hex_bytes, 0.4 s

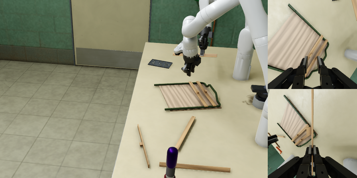R 431 704 1767, -7 87 -49, 53 45 72, 3. L 325 721 1532, 18 91 39, 64 -40 66, 26. Camera 884, 1 48 88, 100 -3 0

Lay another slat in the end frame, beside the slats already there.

7E3413A2796E783580FFF8CB7AF6B2650945512B24
